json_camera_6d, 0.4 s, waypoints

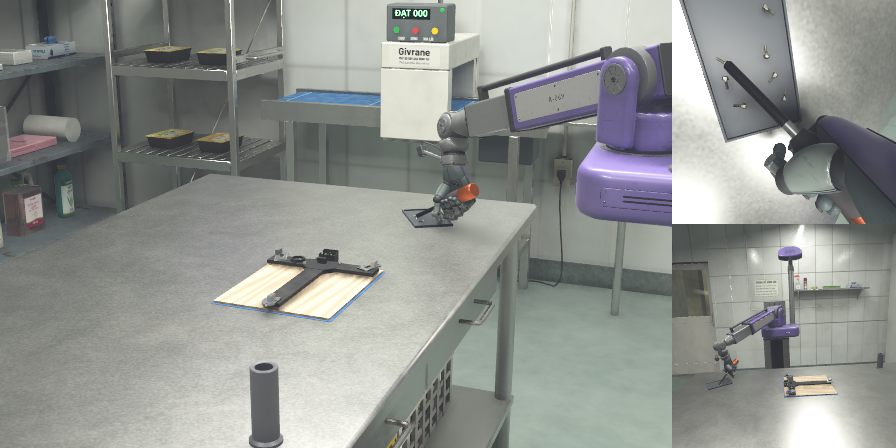R 248 -8 2215, -44 76 -48, 57 65 50, 0, tips 36 65 102, 19 31 73, 6 29 74, -8 25 71, -20 27 71. Base. Camera 652, -1 -96 -28
{"arm": {"position": [0.248, -0.008, 2.215], "rotation": [-0.692, 0.047, 0.720, 0.569, 0.650, 0.504], "gripper": 0.000, "thumb": [0.036, 0.065, 0.102], "index": [0.019, 0.031, 0.073], "middle": [0.006, 0.029, 0.074], "ring": [-0.008, 0.025, 0.071], "little": [-0.020, 0.027, 0.071]}, "base": [0.000, 0.000, 0.000]}

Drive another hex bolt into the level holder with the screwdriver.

{"arm": {"position": [0.230, -0.014, 2.231], "rotation": [-0.680, 0.043, 0.732, 0.574, 0.652, 0.496], "gripper": 0.000, "thumb": [0.035, 0.069, 0.100], "index": [0.020, 0.030, 0.065], "middle": [0.005, 0.029, 0.071], "ring": [-0.008, 0.027, 0.053], "little": [-0.017, 0.026, 0.047]}, "base": [0.000, 0.000, 0.000]}
